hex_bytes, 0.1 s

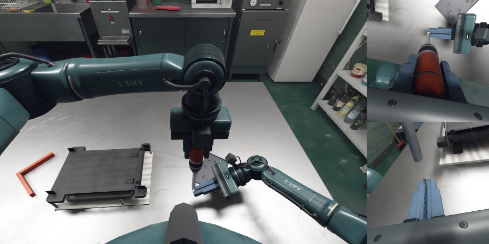R 43 550 251, -93 26 -25, -26 0 97, 2. L 31 336 246, 0 100 0, 100 0 2, 34. Base. Head 0 44. Camera 1384, 0 69 72, 100 0 0

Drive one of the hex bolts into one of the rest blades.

800800800800800800F69802800835800800800C7A800800800800800
